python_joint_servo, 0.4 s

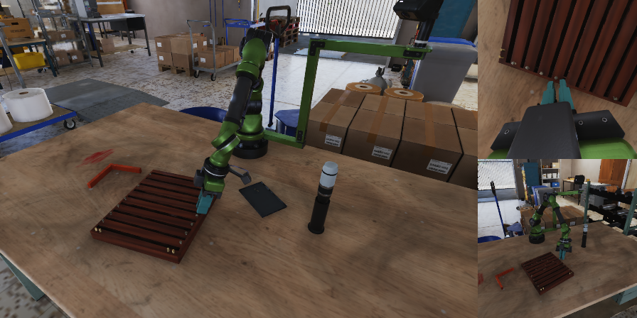R joints -36 33 -21 103 -22 44 64, 452 94 66, 24 -24 -94, -74 -67 -1, 11. Camera 871 459 586, -72 -42 -54, -51 86 1
arm.servo_j([-0.630, 0.572, -0.360, 1.795, -0.390, 0.775, 1.112])
arm.gripper.move(0.011)

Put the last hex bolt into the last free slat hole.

arm.servo_j([-0.678, 0.395, -0.344, 1.964, -0.256, 0.755, 1.281])
arm.gripper.move(0.022)
